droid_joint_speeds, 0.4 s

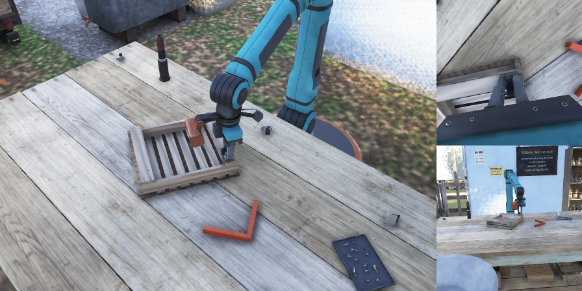R joints -8 -8 121 0 67 36, 540 65 82, 0 0 -100, 48 88 0, 19. Base. Camera 1161 638 889, -52 -52 -68, -70 72 -1

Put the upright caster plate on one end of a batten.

[0.00, 0.00, 0.01, 0.00, -0.01, 0.00, 0.90, 0.000, 0.000, 0.000]
